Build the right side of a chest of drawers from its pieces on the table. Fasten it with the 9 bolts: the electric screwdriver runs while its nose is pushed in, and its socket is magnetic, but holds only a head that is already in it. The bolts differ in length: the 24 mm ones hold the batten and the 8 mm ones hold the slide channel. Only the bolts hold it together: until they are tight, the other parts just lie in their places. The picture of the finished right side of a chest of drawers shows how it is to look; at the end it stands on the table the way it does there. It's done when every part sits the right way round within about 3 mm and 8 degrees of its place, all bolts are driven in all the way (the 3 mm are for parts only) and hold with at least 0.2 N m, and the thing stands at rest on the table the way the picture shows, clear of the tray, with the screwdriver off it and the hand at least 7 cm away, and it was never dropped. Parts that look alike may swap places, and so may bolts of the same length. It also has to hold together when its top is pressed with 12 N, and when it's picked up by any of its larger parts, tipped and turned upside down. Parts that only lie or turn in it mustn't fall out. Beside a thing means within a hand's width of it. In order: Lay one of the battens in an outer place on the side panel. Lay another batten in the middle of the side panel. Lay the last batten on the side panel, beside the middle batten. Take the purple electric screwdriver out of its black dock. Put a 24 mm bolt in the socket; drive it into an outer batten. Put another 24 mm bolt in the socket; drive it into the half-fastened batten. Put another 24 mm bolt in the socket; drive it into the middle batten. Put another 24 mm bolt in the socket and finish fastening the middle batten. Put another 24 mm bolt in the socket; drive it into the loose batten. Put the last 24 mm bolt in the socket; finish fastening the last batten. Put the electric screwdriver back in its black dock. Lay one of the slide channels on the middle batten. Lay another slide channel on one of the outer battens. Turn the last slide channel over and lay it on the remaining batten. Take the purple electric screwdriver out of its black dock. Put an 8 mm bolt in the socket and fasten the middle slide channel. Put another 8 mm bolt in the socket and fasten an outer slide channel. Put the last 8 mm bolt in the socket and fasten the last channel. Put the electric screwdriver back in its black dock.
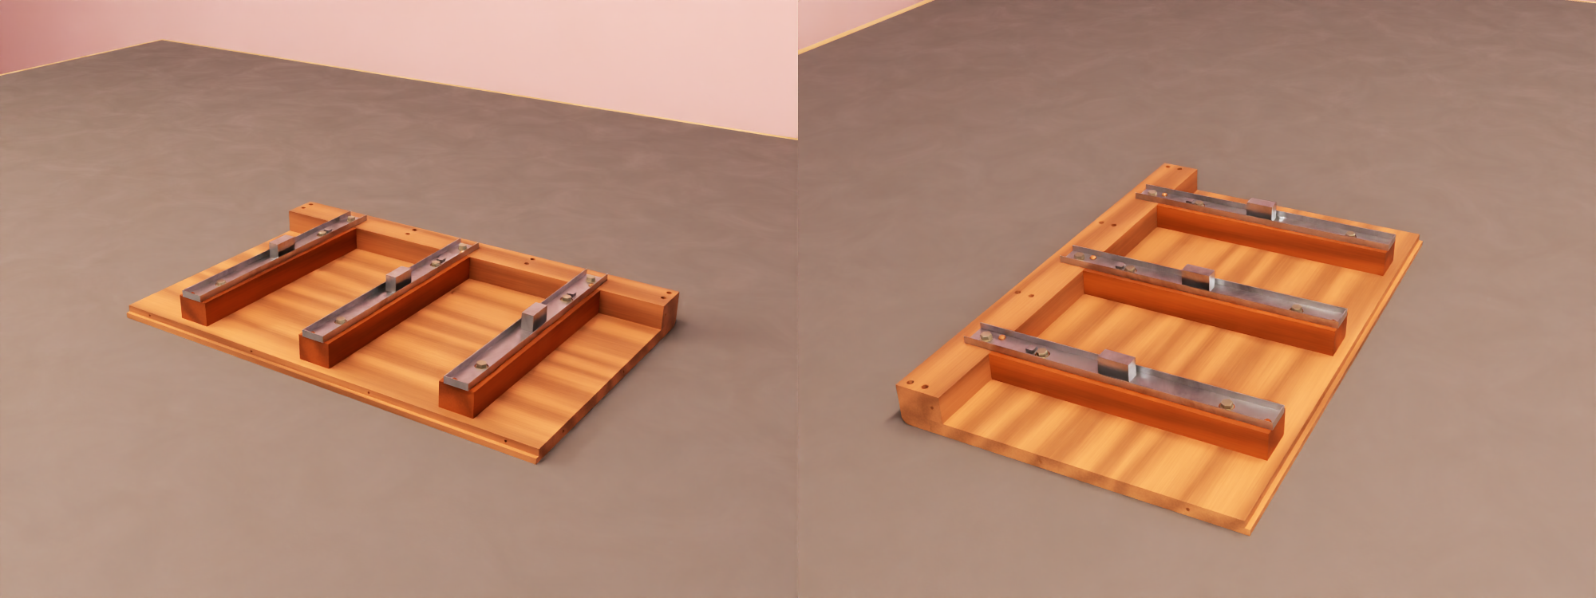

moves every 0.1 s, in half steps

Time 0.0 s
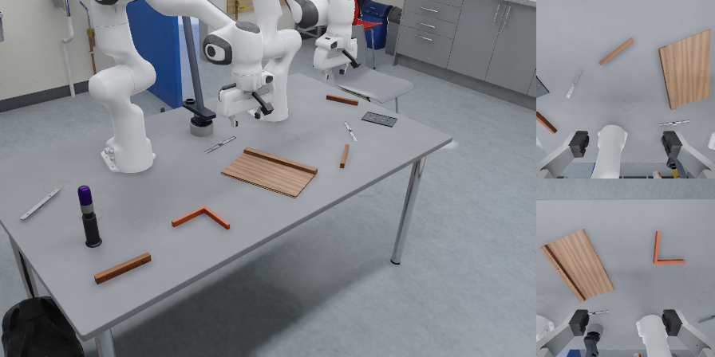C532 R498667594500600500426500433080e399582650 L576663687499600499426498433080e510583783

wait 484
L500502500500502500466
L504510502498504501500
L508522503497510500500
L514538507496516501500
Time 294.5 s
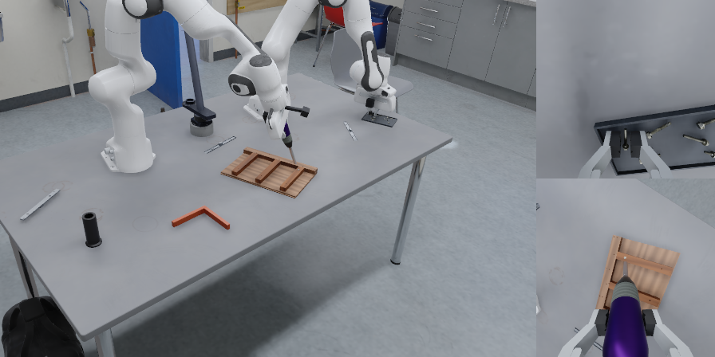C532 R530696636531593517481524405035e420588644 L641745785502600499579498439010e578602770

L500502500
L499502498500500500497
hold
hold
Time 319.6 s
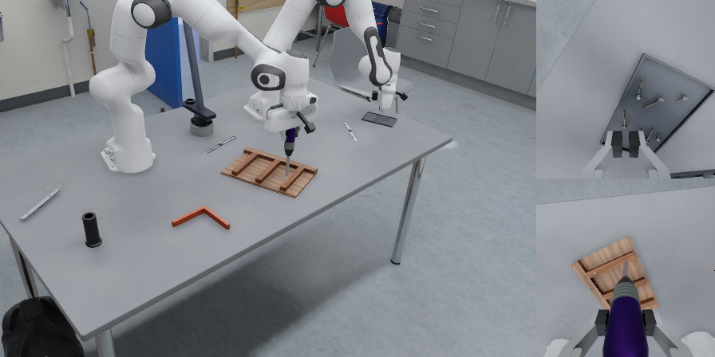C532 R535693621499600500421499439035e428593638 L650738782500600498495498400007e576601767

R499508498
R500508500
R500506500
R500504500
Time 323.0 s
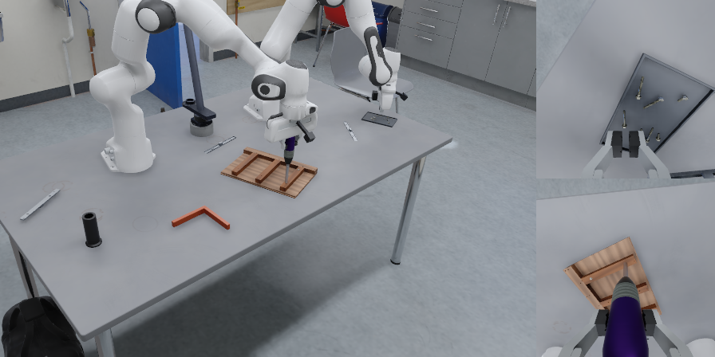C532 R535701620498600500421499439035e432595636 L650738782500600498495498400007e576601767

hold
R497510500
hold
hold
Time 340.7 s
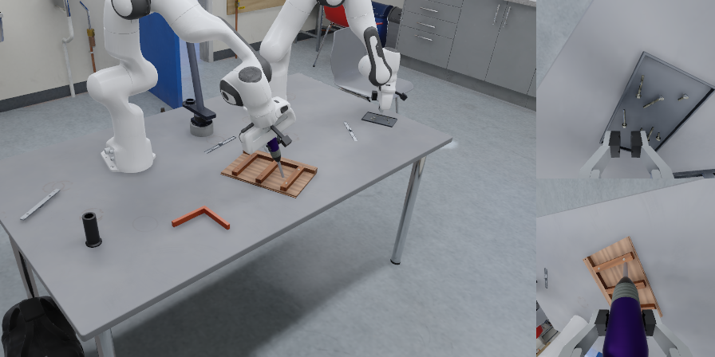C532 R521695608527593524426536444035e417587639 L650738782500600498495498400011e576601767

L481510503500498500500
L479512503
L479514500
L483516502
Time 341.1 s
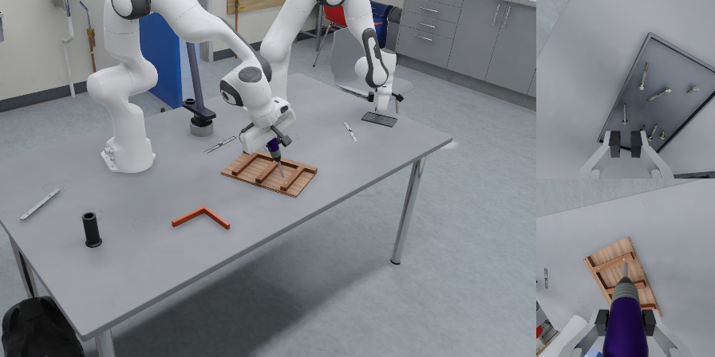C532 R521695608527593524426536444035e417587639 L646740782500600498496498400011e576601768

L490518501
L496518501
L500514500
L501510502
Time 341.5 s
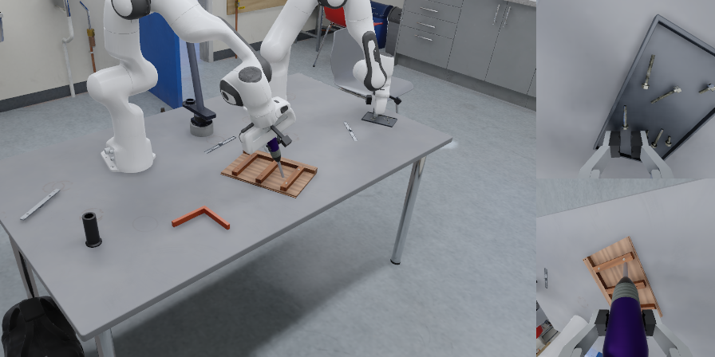C532 R521695608527593524426536444035e417587639 L644744783500600498496498400011e578603768

L500508500500500500496
hold
R500498500502500499500
L500500500500500500497
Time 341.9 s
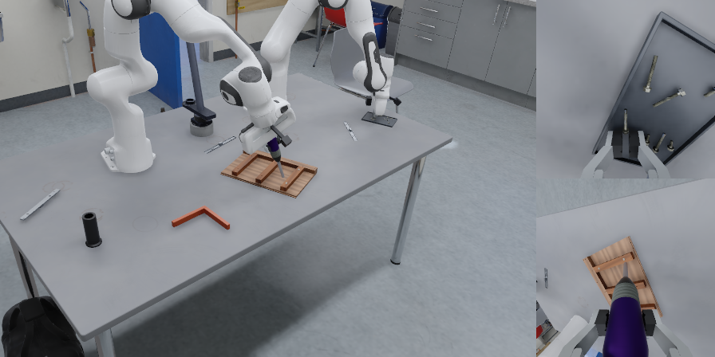C532 R521695608527593524426536444035e417587639 L644745783500600498496498400007e579603768

hold
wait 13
L500496500
L500492500
L500488500500506500500
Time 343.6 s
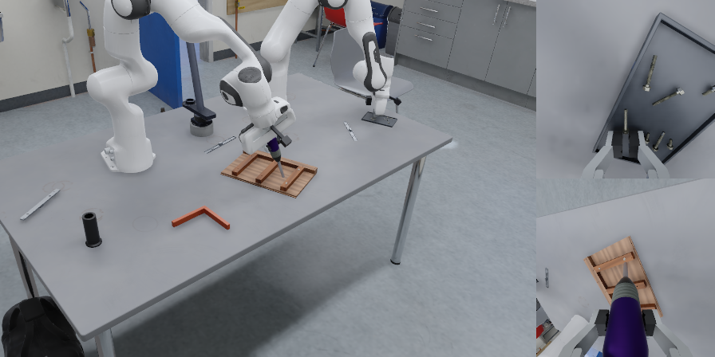C532 R521695608528593524426537444035e417587639 L644744783500600498496498400006e578603768

L500490500500514500500
L498494501500524500500
L498498501500532500500
L498498501500536500500
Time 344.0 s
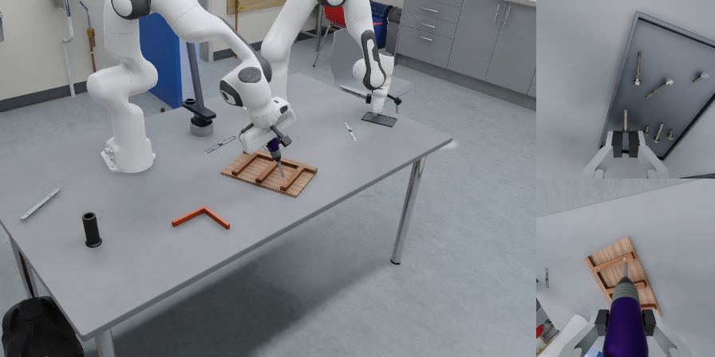C532 R521695608528593524426537444035e417587639 L644743783499600498480498402006e577602769

L500498503500538500500
L498500501498538501500
L498502501498536501500
L500504503499528498500
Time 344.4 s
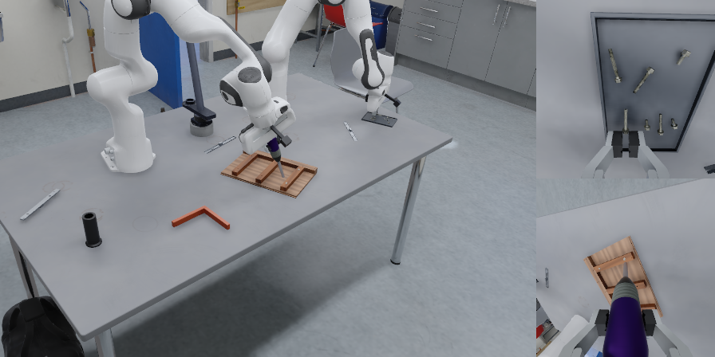C532 R521695608528593524426537444035e417587639 L644743783498600498454498411006e577601772

L500508500499516498500
L500510500500508500500
L500508500
L500506500
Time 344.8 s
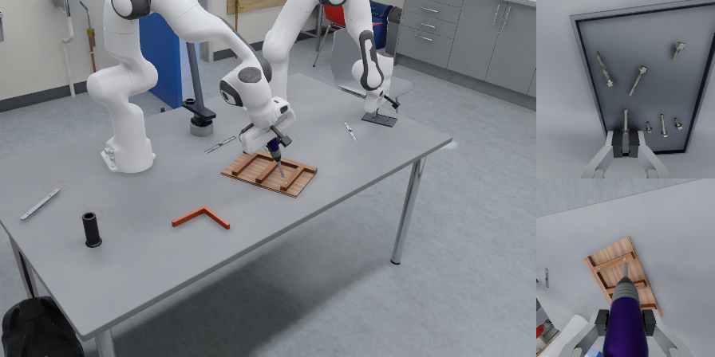C532 R521695608528593524426537444035e417587639 L644744783499600498446498416006e578602773

L500504500500498500505
hold
hold
L499498498
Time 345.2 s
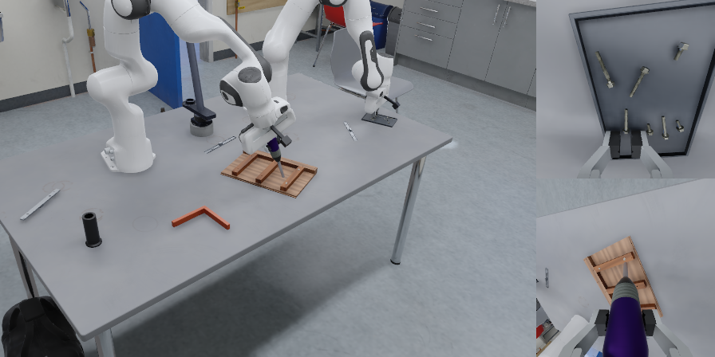C532 R521695608528593524426537444035e417587639 L644745783499600498447498415011e578603773

L499494498
L503486497
L507478496
L515474493500500500503
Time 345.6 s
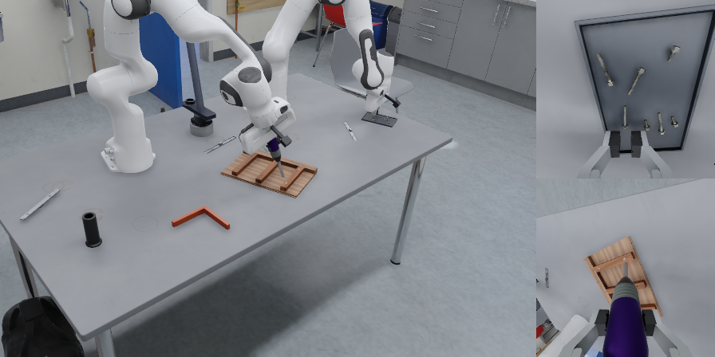C532 R521695608528593524426537444035e417587639 L645742782499600498447498415011e577601772

L519476489
L521482487
L516486488499500498496
L510492494
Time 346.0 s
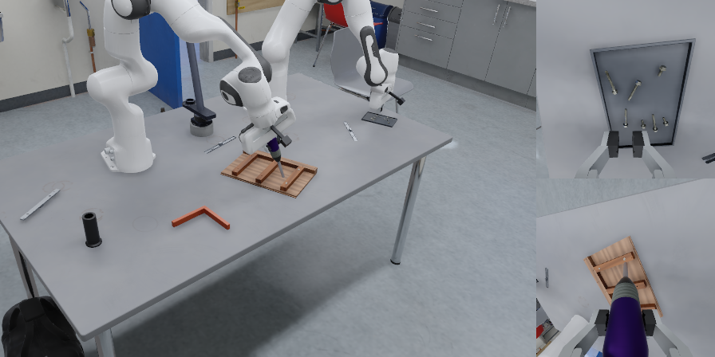C532 R521695608528593524426537444035e417587639 L649738780499600498447498415014e575600771

hold
L500500500500500500506
L500500500500500500514
L500500500
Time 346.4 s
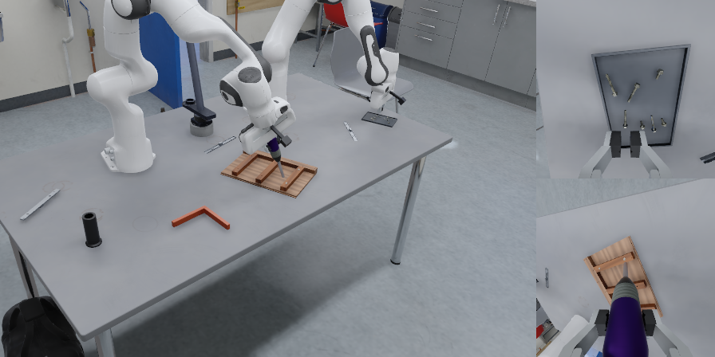C532 R521695608528593524426537444035e417587639 L649738780499600498447498415010e575600771

hold
L500502500500500500495
L500500500500500500494
hold
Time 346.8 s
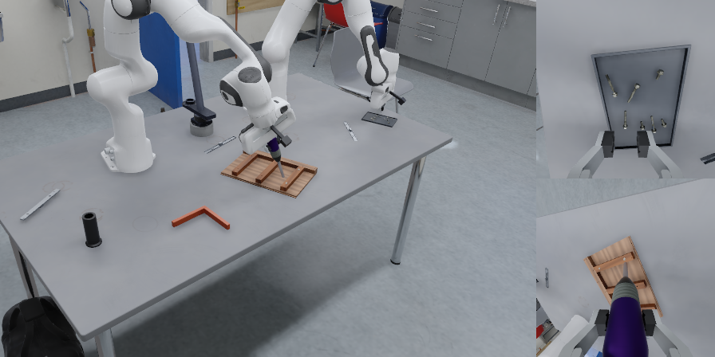C532 R521695608528593524426537444035e417587639 L649738780499600498447498415018e575600771

L500500500500500500494
L500500500500500500497
L500500500
Le499500508
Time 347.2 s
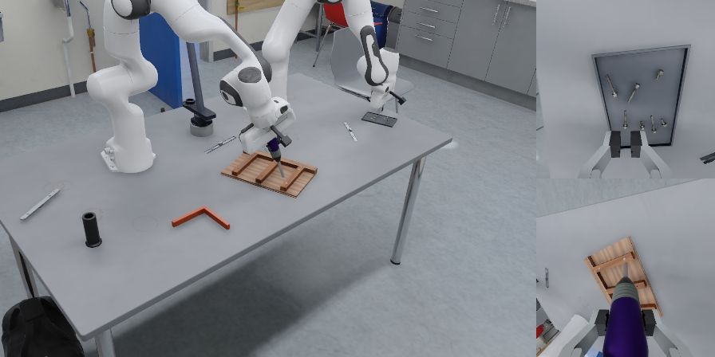C532 R521695608528593524426537444035e417587639 L649738780499600498447498415011e575600771

hold
hold
hold
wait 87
L500504500
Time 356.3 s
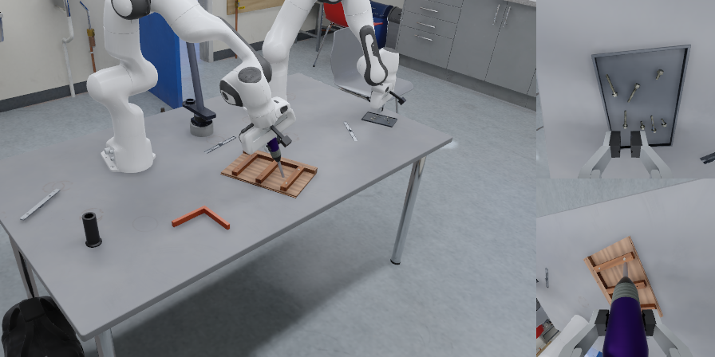C532 R521695608528593524426537444035e417587639 L649738780499600498447498415011e575600772

L500508500501502502500
L500516500
L500520500
L500524500
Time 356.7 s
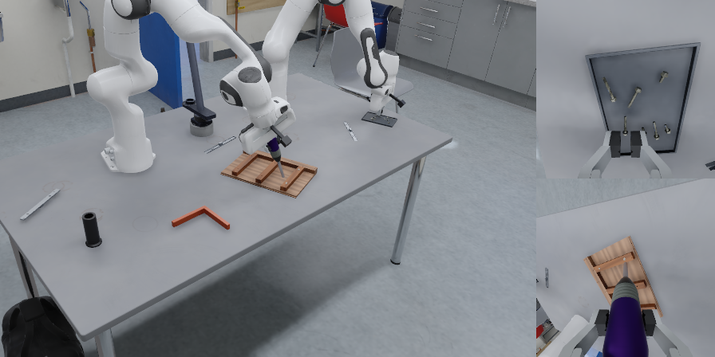C532 R521695608528593524426537444035e417587639 L649742780498600498446498416011e577602772

L500520500502502499500
L501518502
L500516500500500500500
L500510500
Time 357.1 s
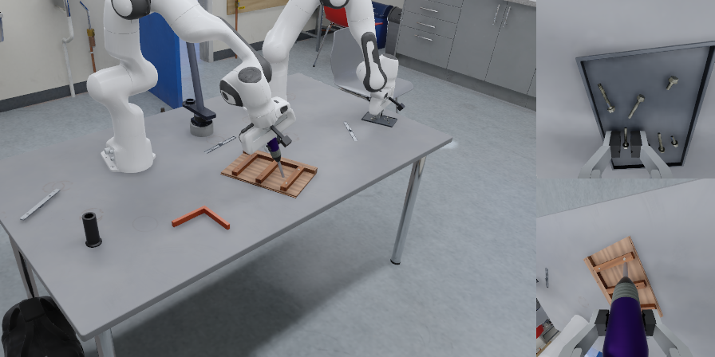C532 R521695608528593524426537444035e417587639 L649745780499600499446498416011e580604772

L500504500500500500497
L498504501500500500497
hold
L500502503500500500497
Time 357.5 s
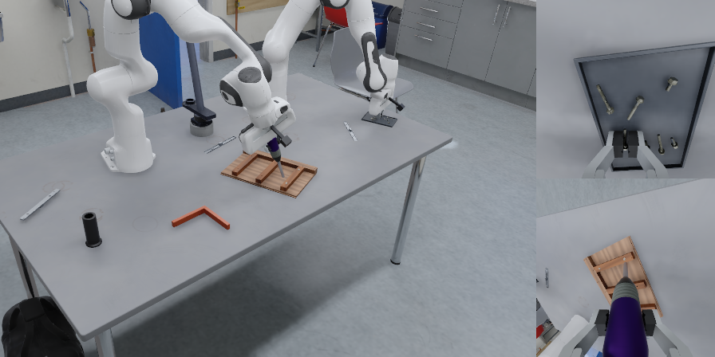C532 R521695608528593524426537444035e417587639 L649745779499600499445498416002e580604772

hold
L501502502
L500502500
hold
L500502500500500500504
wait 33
L500502500500500500490
R500492500 L500496500
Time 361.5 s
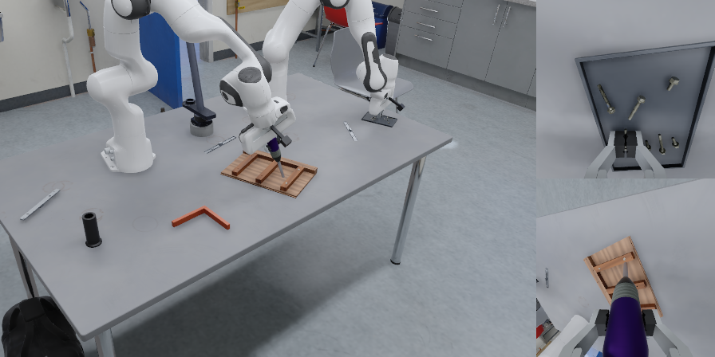C532 R521695608528593524426537444035e417587639 L649745780499600499445498416002e580604772

R500486500 L499488498
R503474503498498501500 L495476494500496500500
R504466510497496503500 L488464489498494501500
R511452525493492504500 L479454476494490502500
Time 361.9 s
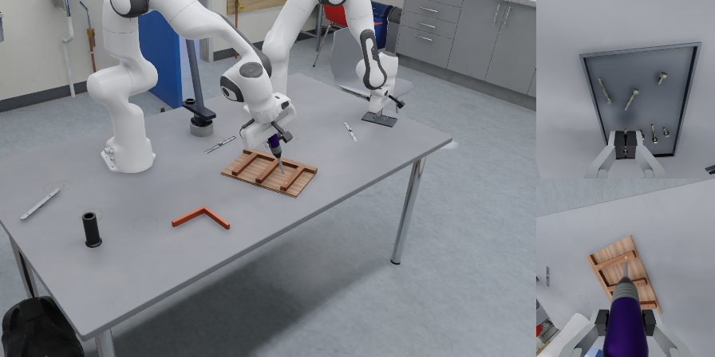C532 R521691609526594524426535443035e415587640 L648741779499600498447498415002e577601772

R517446538490488504500 L467450462490486506500
R524442553485482507500 L456448446485480507500
R527440562485480510500 L445448434482476510500
R530438572484476512500 L436450423479474513500
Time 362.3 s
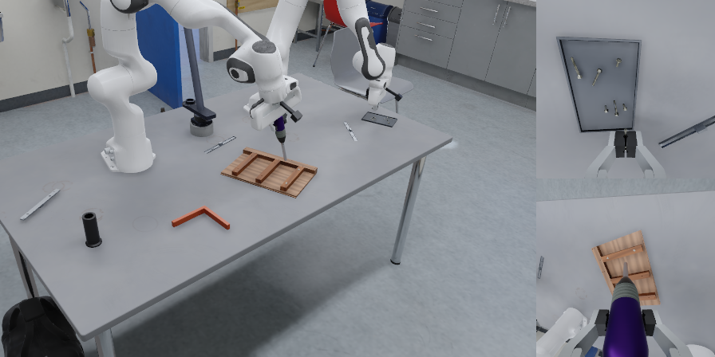C532 R525679620519597517432525432035e413585646 L639730768496599488460487409002e565593772

R531438573484476512500 L432450418479474515500
R533440575482476513500 L431450417480474517500
R533444572485476513500 L431454414480476517500
R532454565486478512500 L436464410480478520500
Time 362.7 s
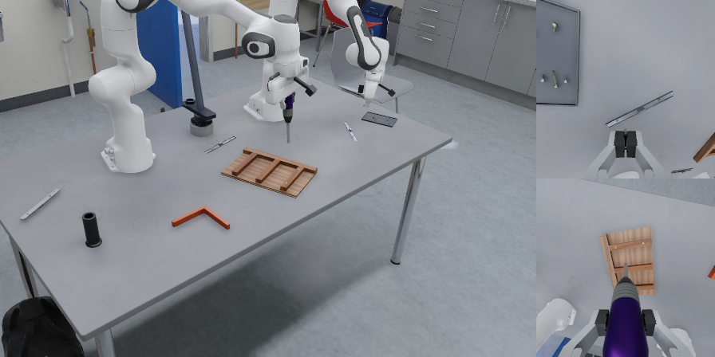C532 R532667635507599507443510418035e414585648 L625720751489596472481471406002e550586770

R527466556489482509500 L439476408481480521500
R519480544494486508500 L442484408483484523500
R515488529495490507500 L444490408484486524500
R509500516 L443496406484486527500
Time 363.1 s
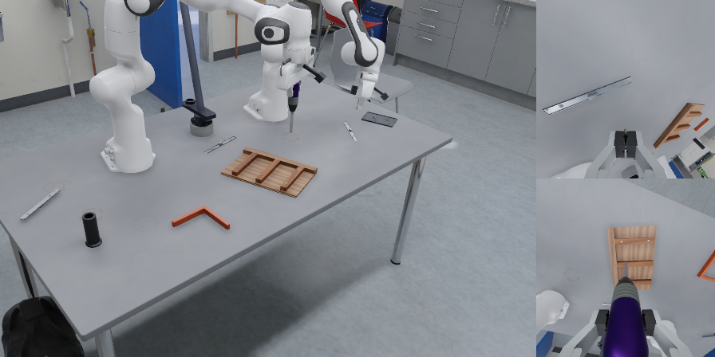C532 R536662644501600501451502413035e419587648 L614717735481590461496459409002e544584768

R505504509498498501500 L440502403486486530500
R503504503500498500500 L438502403488488532500
L433500404488488532500
L427498410489488533500
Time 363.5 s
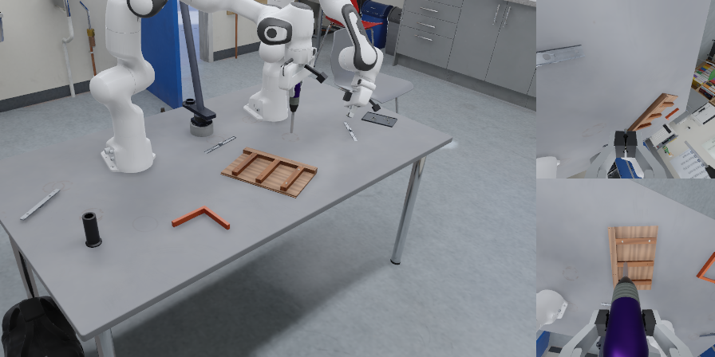C532 R537663646500600501453500412035e420587648 L599717713466579449518452414002e546585764

L423496413490488535500
L421496418490490535500
L419496425493490535500
L418498426494492536500
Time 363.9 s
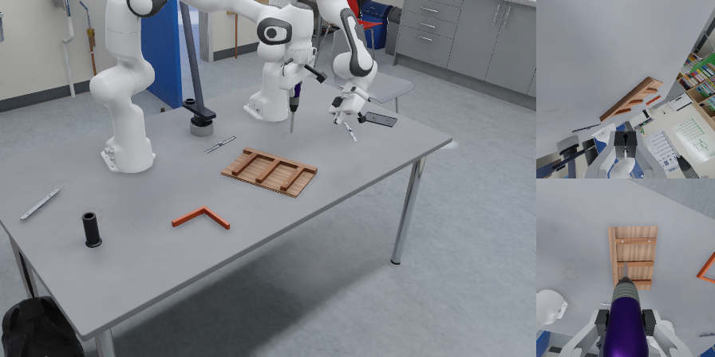C532 R537663646500600501453500412035e420587648 L585716698454568442534453418002e547586760

L415494423494492539500
L416496422494492542500
L417496419495492544500e537520473
L418496417497492545500
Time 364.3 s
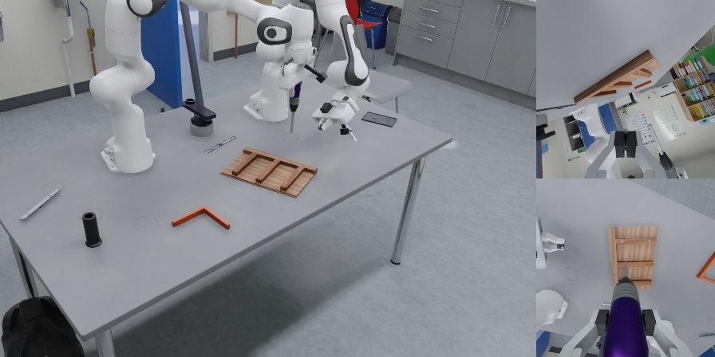C532 R537663646500600501453500412035e420587648 L566715680439549437553465423002e551589755

L421494415497492545500
L424494415495494546500
L427492415496494548500
L431492420498496544500
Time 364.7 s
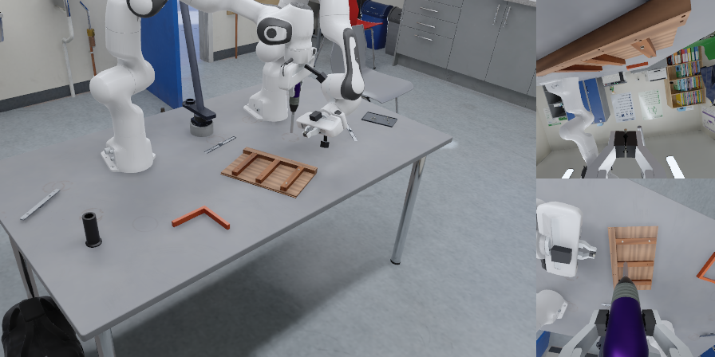C532 R537663646500600501453500412035e420587648 L550714662430526433565484426002e560596747

L436494429500496537500
L446498441498498528500
L457500453500498521500
L471502470500498513500
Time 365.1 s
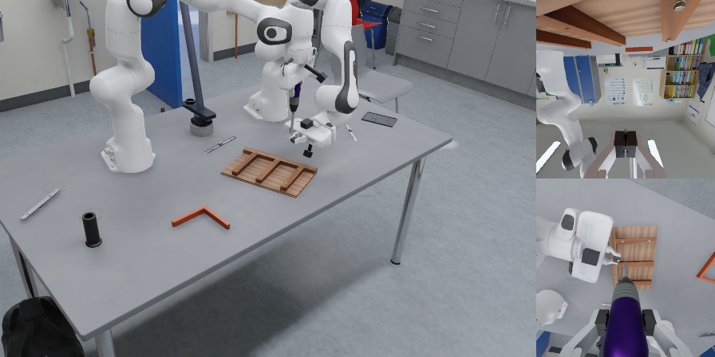C532 R537663646500600501453500412035e420587648 L539713651427511432568497427002e566603740

L481500482
L493500492498500501500
hold
hold
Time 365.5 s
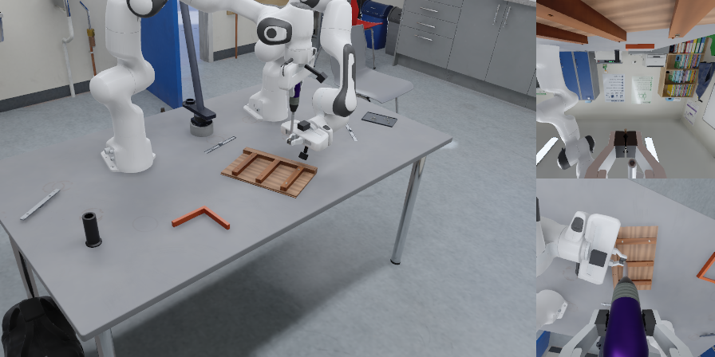C532 R537663646500600501453500412035e420587648 L536713647427508432568500427002e566604738

L500500500
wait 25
R498500501
R497506503
R495512504
R495516507
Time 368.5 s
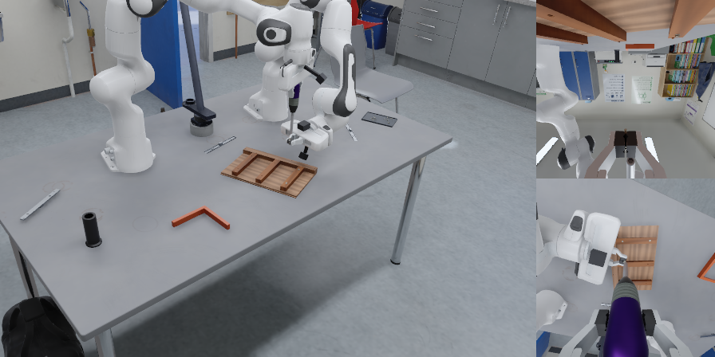C532 R537665646500600501453500412035e420587648 L536713647427508432568500427002e566604738

R495518507
R497518505
R497516503
R498512501
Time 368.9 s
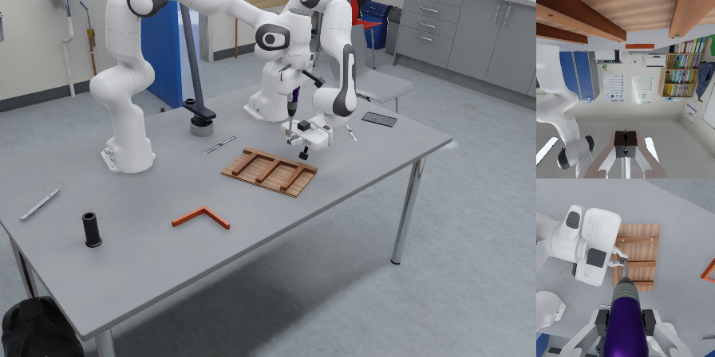C532 R536668647500600501453500412035e420587648 L536713647427508432568500427002e566604738

R500506500
R500504500
R500502500500494500500
R500502500500484500500
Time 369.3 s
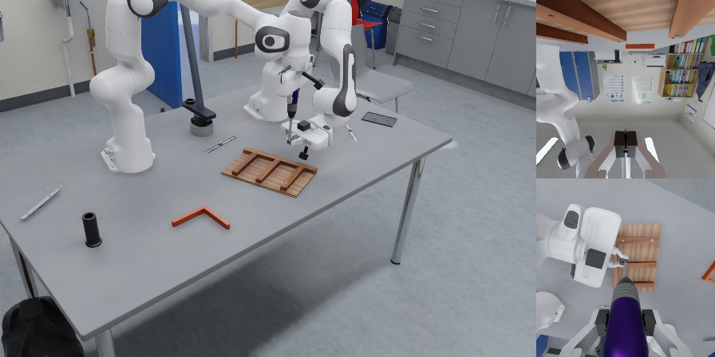C532 R536670647500600500455500411035e420588648 L536713647427508432568500427002e566604738

R500500500500486500500
R500498500500504500500
R499498498500522500500
R499498498500528500500
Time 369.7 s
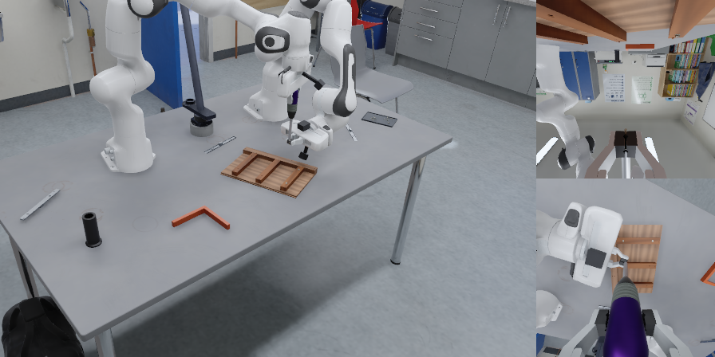C532 R536670647500600500453500412035e420588648 L536713647427508432568500427002e566604738

R500498500500522500500
R500498500498512501500
hold
hold
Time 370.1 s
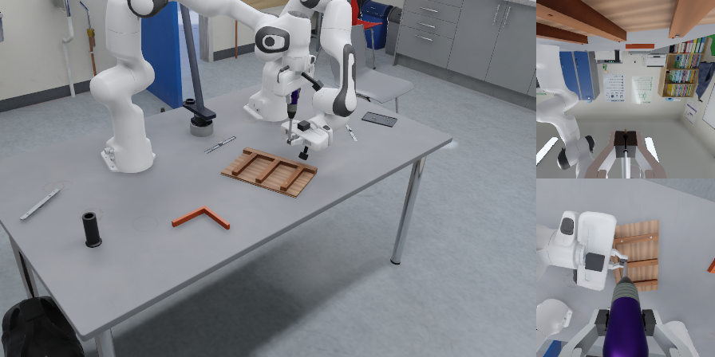C532 R536670647500600500444500417035e421588648 L536713647427508432568500427002e566604738

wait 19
L500500500500500500514
L500500500500500500508
hold
hold
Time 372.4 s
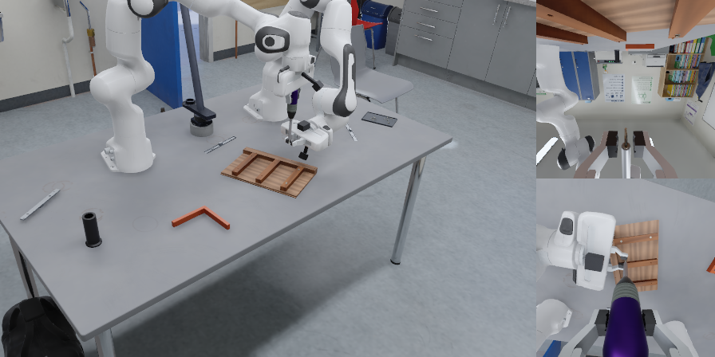C532 R536670647500600500444500417035e421588648 L536713647427508432568500427012e566604738

hold
hold
hold
R500496500 L505500503
L511500509
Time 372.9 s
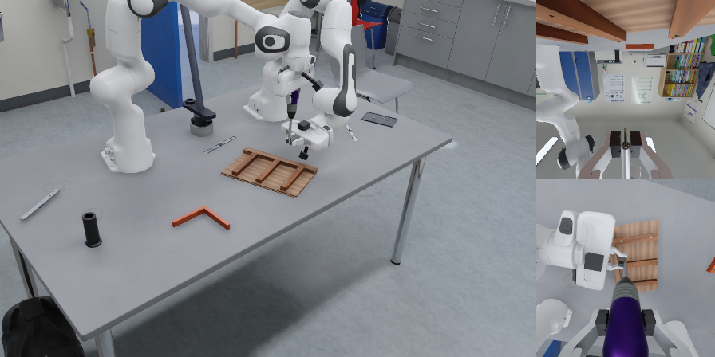C532 R536670647500600500444500417035e421588648 L536713647427508432568500427010e566604738

R500494500 L521500519502500499500
R497496503 L530500529502500499503
R491504508 L542504540507500499503
R483518514 L552508551513500497503
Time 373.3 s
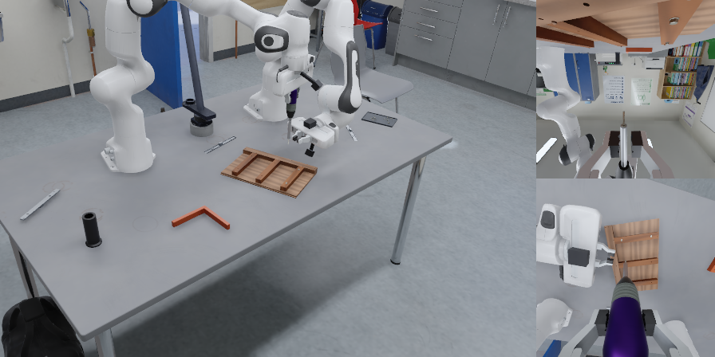C532 R535671648500600500444500417035e420587648 L543714654427511432568502427013e567602741

R471538522 L564508561523498493497
R464554529 L570508572529498491500
R464562531 L575510578535496488500
R467562529 L576514582541494489500
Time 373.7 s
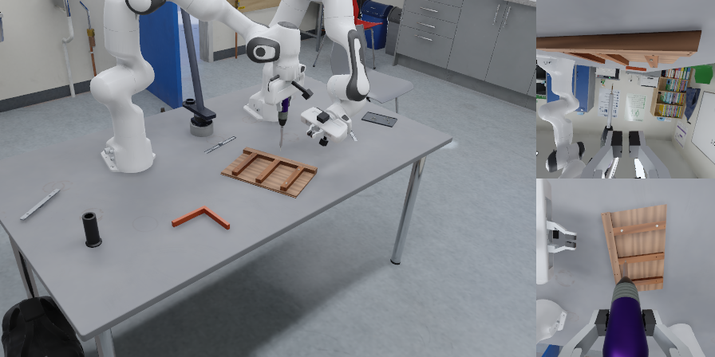C532 R528682654500600500444500417035e418586650 L558715670431531435571513431007e562596749

R474554522 L575514581541492489500
R481542514 L572516578541492489500
R488528508 L574514579541488489500
R494516502 L576512579541486489500
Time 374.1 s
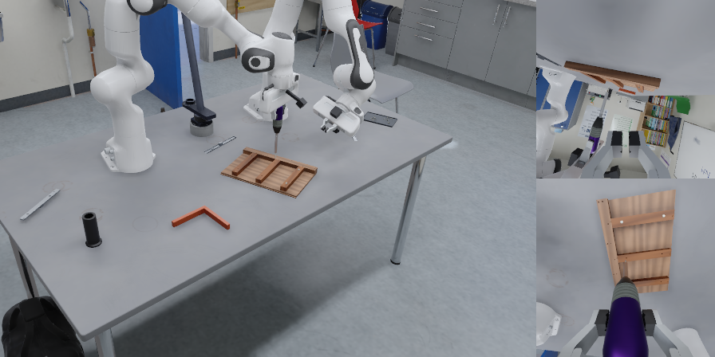C532 R524690657500600500444500417035e418587650 L572718684437551441576525441007e556591755

R500508500 L579512577538484489500
L577512574536482490500
L578514578536480490500
L581516581536478490500
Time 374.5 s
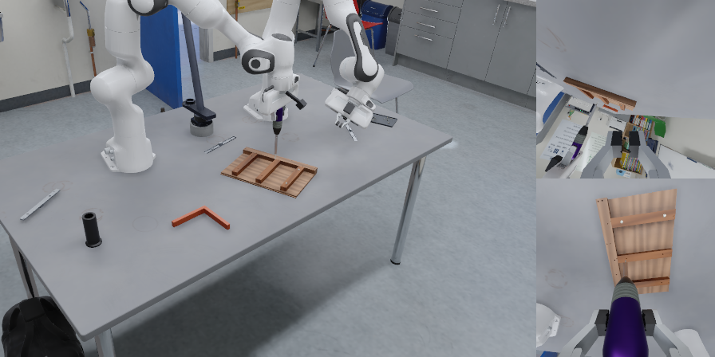C532 R524692657500600500444500417035e419587650 L588720701449569449585533459007e554589759

L583516584536474490500
L582514583535474491500
L578514581533474490500
L572514578532474491500
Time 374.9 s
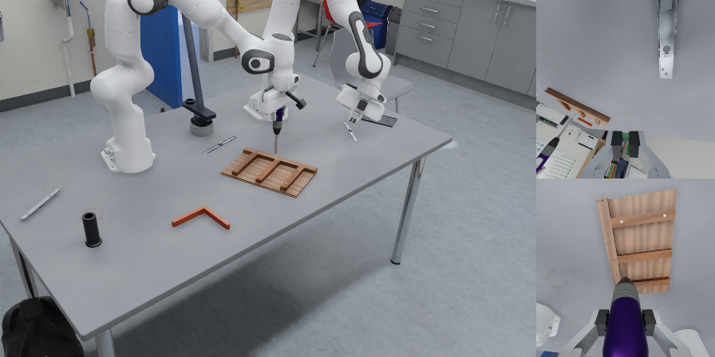C532 R524692657500600500444500417035e419587650 L606724720463584461593535488007e555589762

L572514580532472491500
L575514583531472489500
L572512583528472489500
L569510580528472489500
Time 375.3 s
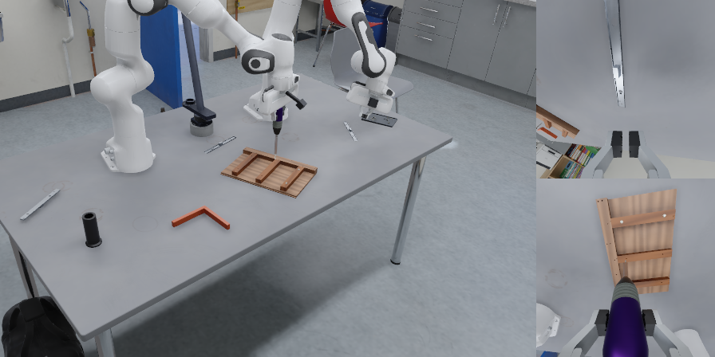C532 R524692657500600500444500417035e419587650 L621726737476593473595529514007e558590764

L571508582526472488500
L575510583526472488500
L579512585525470486500e532516509
L579514585524470485500
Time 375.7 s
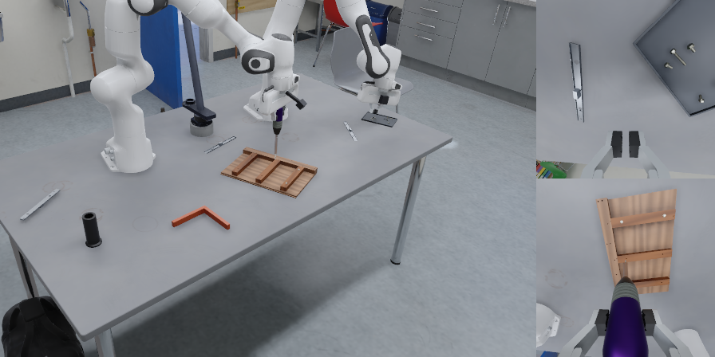C532 R524692657500600500444500417035e419587650 L634728752486598485592518535007e563592765

L576514582521472485500
L570516575519476486500
L559522565518480487500
L547528555514484488500e536530477
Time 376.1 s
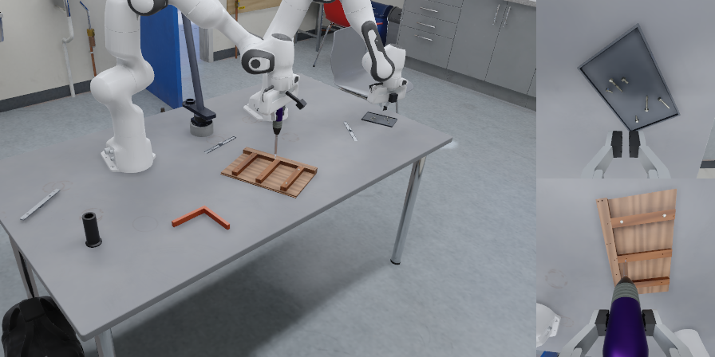C532 R524692657500600500444500417035e419587650 L650732769498600498584503554007e570597765

L533532538509488492500
L523530520506494495500e525526471
L511524506
L504518499502500496500e510514478
